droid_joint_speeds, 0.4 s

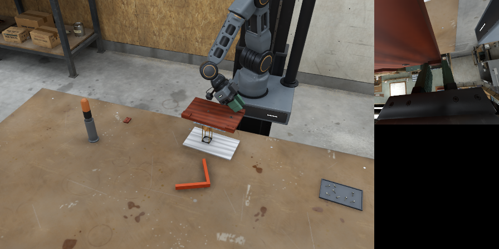R joints 30 6 137 46 68 37, 337 -15 194, 9 72 -69, -99 13 0, 23. Torso joints 460. Base. Camera 1387 123 979, -72 -24 -65, -32 95 0

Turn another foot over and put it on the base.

[0.00, 0.00, 0.00, 0.00, 0.00, 0.00, 0.64, 0.000, 0.000, 0.000, 0.000]
